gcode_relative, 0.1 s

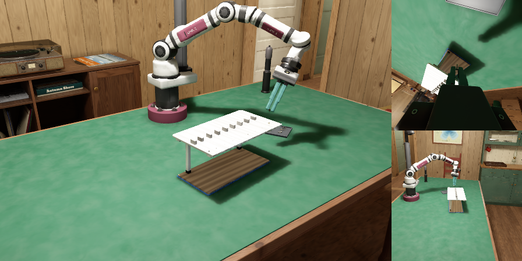R 455 148 149, 3 -52 -85, 81 52 -29, 6. Camera 1231 -710 570, -75 52 -41, 57 82 0

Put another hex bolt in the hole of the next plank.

G91 G1 X12.3 Y-17.1 Z5.9 A-5.3 B-3.4 C-1.6 S0.2
